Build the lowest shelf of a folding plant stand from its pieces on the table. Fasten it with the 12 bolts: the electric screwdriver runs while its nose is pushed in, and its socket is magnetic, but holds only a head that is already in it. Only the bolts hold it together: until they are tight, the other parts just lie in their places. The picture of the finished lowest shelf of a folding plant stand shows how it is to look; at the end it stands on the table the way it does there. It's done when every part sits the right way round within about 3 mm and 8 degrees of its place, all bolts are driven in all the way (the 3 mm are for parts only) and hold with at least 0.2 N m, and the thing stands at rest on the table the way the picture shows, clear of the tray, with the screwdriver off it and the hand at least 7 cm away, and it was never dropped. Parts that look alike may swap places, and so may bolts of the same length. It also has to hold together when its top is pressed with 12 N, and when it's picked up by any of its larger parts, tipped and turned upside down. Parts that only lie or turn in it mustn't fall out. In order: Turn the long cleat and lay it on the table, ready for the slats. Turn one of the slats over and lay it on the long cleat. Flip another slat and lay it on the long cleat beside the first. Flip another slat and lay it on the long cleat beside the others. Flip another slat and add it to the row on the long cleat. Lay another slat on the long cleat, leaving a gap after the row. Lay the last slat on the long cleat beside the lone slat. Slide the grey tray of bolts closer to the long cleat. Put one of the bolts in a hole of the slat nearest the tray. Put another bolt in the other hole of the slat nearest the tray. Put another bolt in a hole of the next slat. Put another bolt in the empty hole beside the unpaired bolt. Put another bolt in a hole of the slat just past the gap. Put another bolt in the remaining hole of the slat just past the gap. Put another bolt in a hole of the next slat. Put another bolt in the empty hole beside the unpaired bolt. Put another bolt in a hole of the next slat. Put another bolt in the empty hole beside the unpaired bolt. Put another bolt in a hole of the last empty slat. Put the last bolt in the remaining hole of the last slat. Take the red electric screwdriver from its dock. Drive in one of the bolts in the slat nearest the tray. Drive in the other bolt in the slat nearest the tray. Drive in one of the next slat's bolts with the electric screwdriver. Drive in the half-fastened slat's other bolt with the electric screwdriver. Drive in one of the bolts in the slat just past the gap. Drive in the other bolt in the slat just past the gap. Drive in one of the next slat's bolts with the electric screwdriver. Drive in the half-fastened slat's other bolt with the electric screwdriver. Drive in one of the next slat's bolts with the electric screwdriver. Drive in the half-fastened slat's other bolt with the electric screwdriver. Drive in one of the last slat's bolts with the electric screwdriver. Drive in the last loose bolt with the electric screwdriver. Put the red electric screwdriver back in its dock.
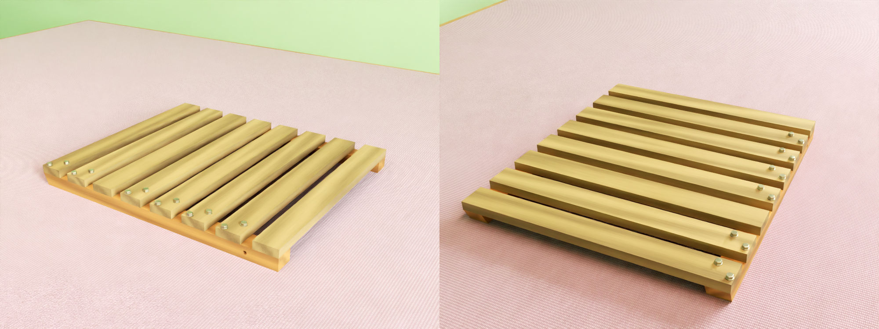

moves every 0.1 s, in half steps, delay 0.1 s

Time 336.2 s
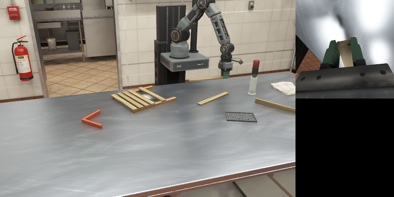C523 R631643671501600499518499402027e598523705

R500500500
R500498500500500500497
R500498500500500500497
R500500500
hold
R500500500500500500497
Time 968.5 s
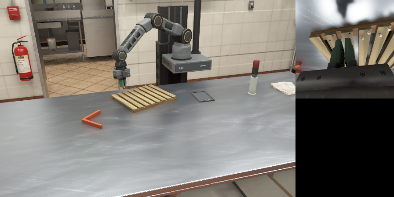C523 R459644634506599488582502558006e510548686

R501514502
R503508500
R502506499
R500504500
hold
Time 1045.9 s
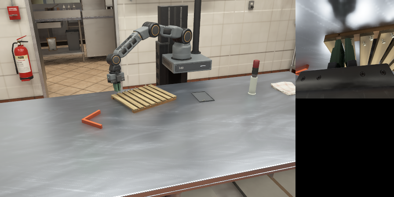C523 R451647628507599488582502558006e506562683

hold
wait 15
R500502500
R503504500
R503506500
R502504499
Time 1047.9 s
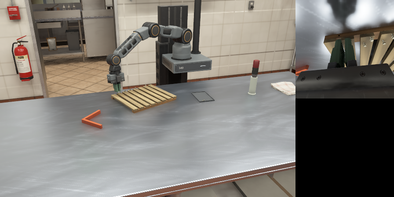C523 R451648628507599488582502557006e506562683

R499504498
hold
R502504499
R503504500
hold
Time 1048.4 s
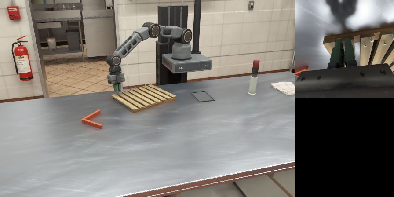C523 R451649628507599488582502557006e506562683

R502504499
hold
R502504499
R502504499
hold
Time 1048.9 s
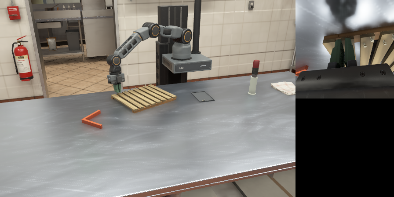C523 R451649627506599488582502557006e506562683

hold
R500500500499500498500
R500500500494500495500
R500502500486500491500
R498502501483500488500
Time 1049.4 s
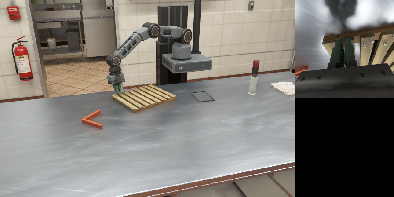C523 R451649627508599486582501557006e505563683

R498504501483500488500
R498504501483500488500
R498502501484500489500
R500500500490500493500
R500500500
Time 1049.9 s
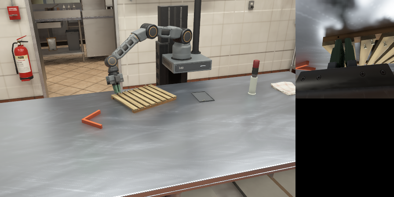C523 R451650628518594471582501557006e502565687

hold
hold
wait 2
R500500500500500500514
R500500500500500500507
hold
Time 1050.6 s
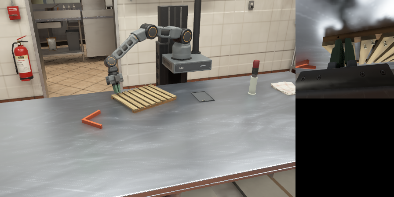C523 R451650628520593469582501557006e502565687

hold
hold
hold
hold
hold
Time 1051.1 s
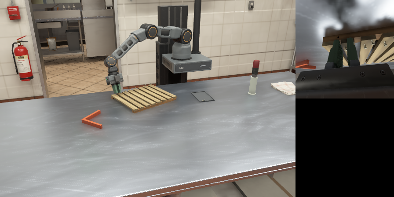C523 R451650628520593469582501557013e502565687

hold
hold
hold
hold
hold
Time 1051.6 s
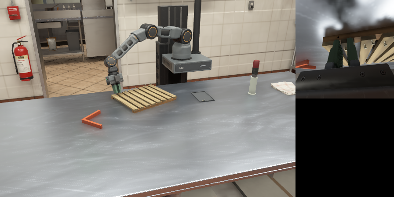C523 R451650628520593469582501557013e502565687

hold
hold
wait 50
R500488503
R496474505
R506460501502496503500
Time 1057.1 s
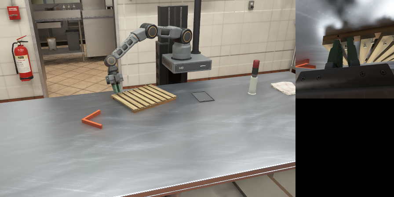C523 R451649628520593469582501557013e502564687

R524456492508490507500
R552466475513484510500
R574482458518478514500
R588492447521474517500
R593496444519474518500
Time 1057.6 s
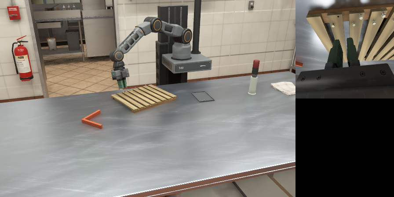C523 R463641622514597482573502568013e509554683

R594498448517474519500
R593498451517474519500
R594498455516474521500
R596496461514474522503
R597496466514474522500
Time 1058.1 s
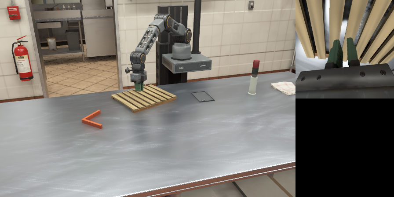C523 R488640608498600499554502584013e526548672

R597496469513474523500
R599498472511474524500
R602498475511474524500
R603498479509472525496
R602498482508472527495
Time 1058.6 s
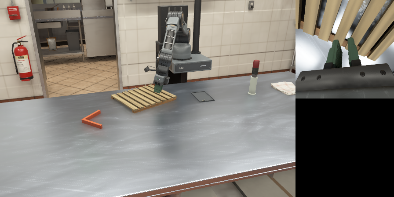C523 R515639601475597507531502595016e544544666

R601498488506472528500
R607498491506472528505
R608500496503472528500
R606500500502472529500
R602502505502472529500
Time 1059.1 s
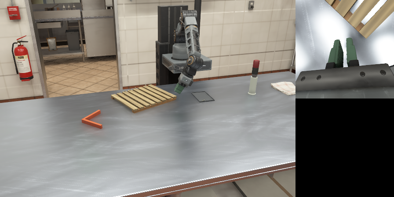C523 R544639598450587501505501600011e565543664

R600506509499472528500
R598508513496472528500
R601510516496472528500
R601512521496472528500
R601514523493472528500
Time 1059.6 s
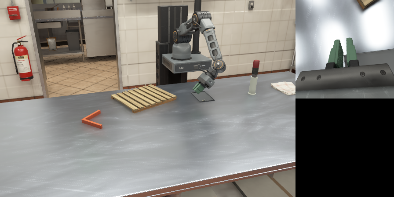C523 R571641602431570484478501598011e585545666

R595516523492474526500
R589518520493476523500
R561524514494484515500
R526528508498492507500
R503522500
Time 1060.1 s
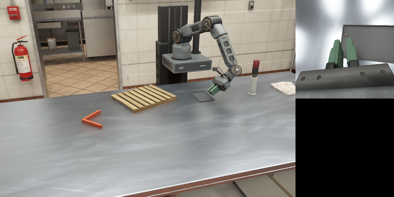C523 R592646607423554465459500591011e602553670

R500510500
R500502500
hold
hold
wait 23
R493500498
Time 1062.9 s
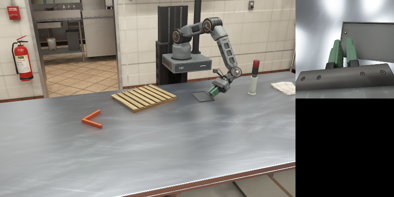C523 R593648607423554465458500591011e603555670

R480502493
R465504487500498500500
R454504482
R454504482499496498500
R458504484
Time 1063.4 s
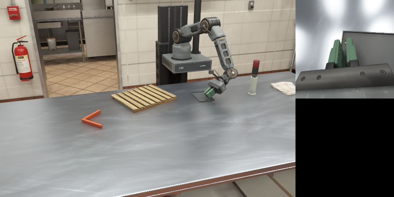C523 R585649604424554464458500591011e600555668

R471508489
R488512494
R496512498500496500500
R498508501500490500500
R497504502500484500500
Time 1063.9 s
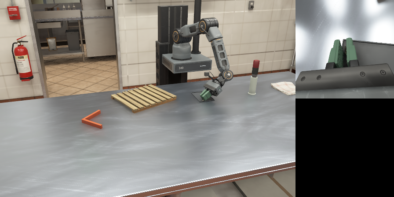C523 R579651602425554462455500589011e596555666

R498502504501478502500
R498502504501476502500
R496502505500474500500
R495502504500472500500
R496502505503472500500
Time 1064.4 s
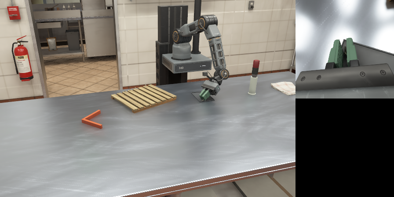C523 R579651603435554446437501577011e595551667

R498500504503476500500
R498498504500482500500
R498494501
R500488497500506500500
R506486501500512500500
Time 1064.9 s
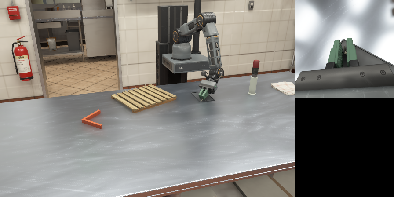C523 R578651604444554438426500567011e593547668

R516490511500510500500
R524492522500506500500
R534494532
R536496533
R532496528
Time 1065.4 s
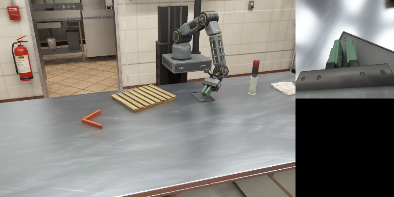C523 R585648609440554441430500571011e596546670

R519496518
R509498508
hold
hold
hold
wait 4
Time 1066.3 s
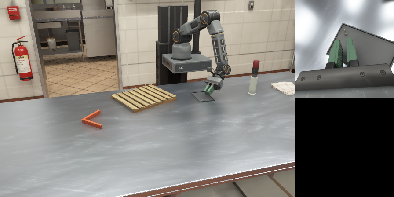C523 R588648612440554441430500572011e600545673

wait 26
R495502496500498500500
R485502487500494500500
R472504476500488500505
R463504465500484500500
R465508464500484500500
R474510472500488500500
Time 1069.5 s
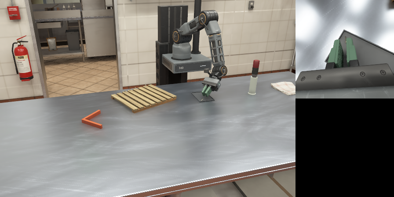C523 R583649607444554437425500566011e595545670

R483512485500492500497
R492514493
R499514498
R500508500
hold
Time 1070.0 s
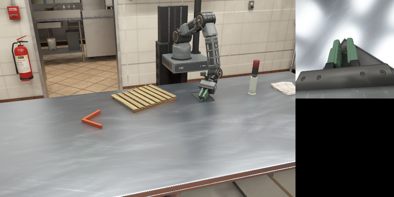C523 R579652603449554434421500561013e592547667

hold
R500502500500500500487
hold
hold
hold
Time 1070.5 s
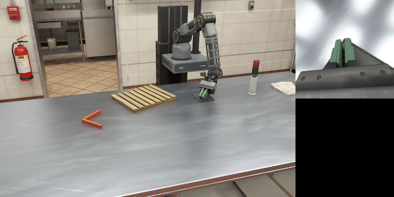C523 R579652603449554433421500561006e592547667

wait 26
R500500500
R501490502
R501474504
R496456505502502499500
R487444503505508496500
R454454495508522491500
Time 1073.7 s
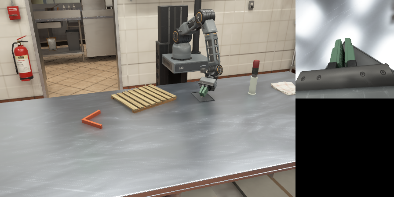C523 R578645604448555435421500562006e591543670

R420474488513534485500
R399490484518542481500
R396494489517544479500
R398494495514542479500
R398496498513542477500
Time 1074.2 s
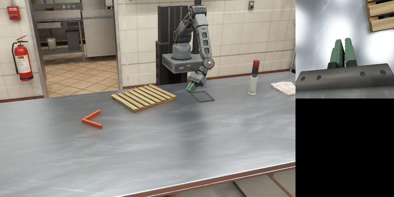C523 R556640601441571462446501584006e578536670

R396496502512542476500
R395498505509542476500
R397498511506542475500
R400498514505542474500
R399500517503542475500
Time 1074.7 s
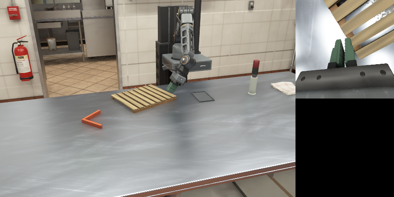C523 R528639602449586490483501598006e560537667

R399502519501542474500
R401504523499540476500
R402502527497540477500
R403502531495540476500
R404502533492540476500
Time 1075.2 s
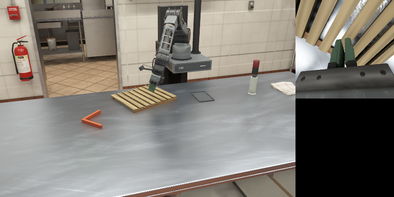C523 R501639607470595505521502598006e542541668

R406504539492538476500
R409504542491538479500
R408502548490538480500
R408502551487538480500
R409504549485538481500
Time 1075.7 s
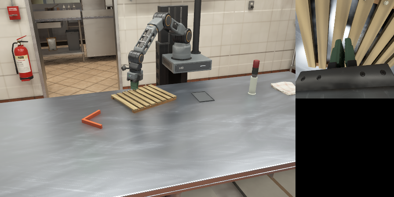C523 R475640619492600503555502583006e524546675

R414506549484538482500
R418506548483536485500
R423508547485534487500
R446518531488524491500
R474530515495512496500
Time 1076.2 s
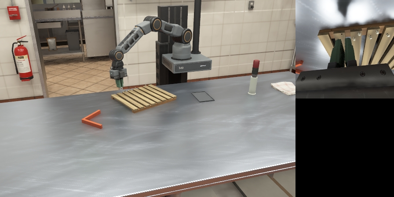C523 R453642632506599489580502560006e509553684

R492526503
R500516500500502500500
R502508499
R503506498
R502504499
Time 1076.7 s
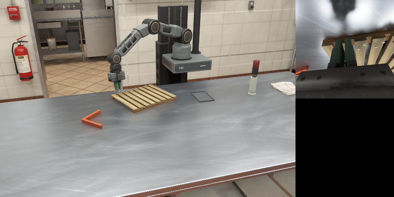C523 R451647633507599488582502557006e506557685

hold
R500500500
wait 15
R502504499
R502506499
R501506502
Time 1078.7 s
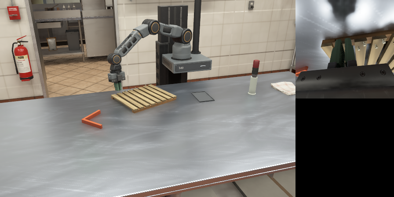C523 R451648632507599488582501557006e506558685

R501504502
R500504500
hold
hold
R503500500
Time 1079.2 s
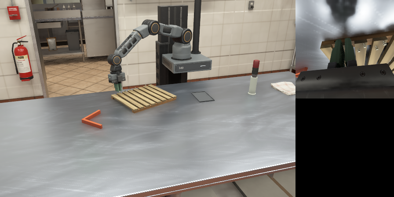C523 R451649632507599488582502557006e506558685

R502500499
hold
hold
R502500499
hold
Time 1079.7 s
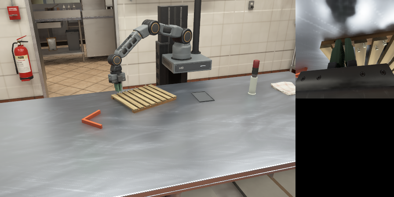C523 R452649632507599488582501557006e506558685

hold
hold
R502502499499500498500
R500502500491500494500
R500504500484500489500
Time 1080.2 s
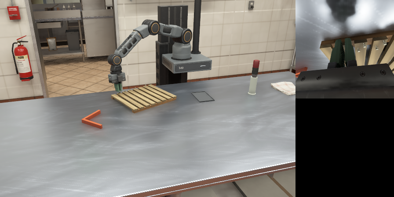C523 R452649632507599487582502557006e506558685

R498504501483500488500
R498504501483500488500
R498502501484500489500
R498502501484500489500
hold
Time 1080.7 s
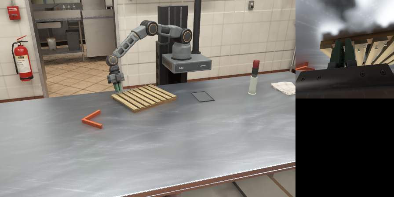C523 R452650632518594472582501557006e503560688

hold
hold
hold
hold
hold
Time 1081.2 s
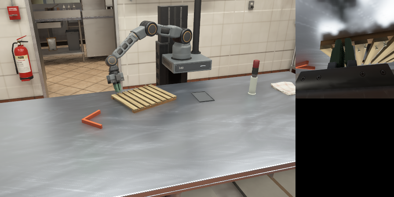C523 R451650632519593470582502557006e502561689

hold
R502502499496500498500
R502504499
R500506500498500497500
R500504500
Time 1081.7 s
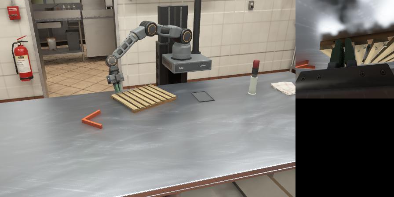C523 R452651632520593468582502557006e501561689

R500502500499500498500
R500500500500500500515
R500500500500500500507
hold
hold
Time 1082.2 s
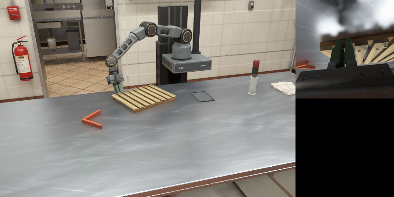C523 R451651632521592468582501557010e501562689

hold
hold
hold
hold
hold
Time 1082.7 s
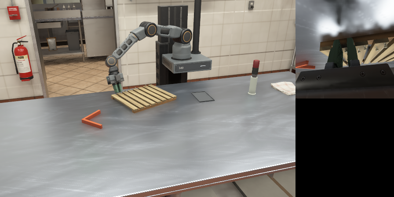C523 R451651632521592468582501557013e501562689

hold
hold
hold
hold
hold
